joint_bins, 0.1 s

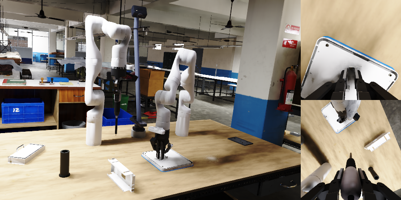R joints 8 -4 3 104 -1 80 54, 341 -299 344, 0 1 -100, 86 -50 -1, 34. L joints 42 49 -10 84 11 48 4, 424 -72 44, 0 1 -100, -87 -49 0, 15. Camera 1456 -725 551, -86 47 -18, 47 88 8

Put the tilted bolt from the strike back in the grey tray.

128 128 128 128 128 128 128 0 128 128 128 128 128 128 128 23
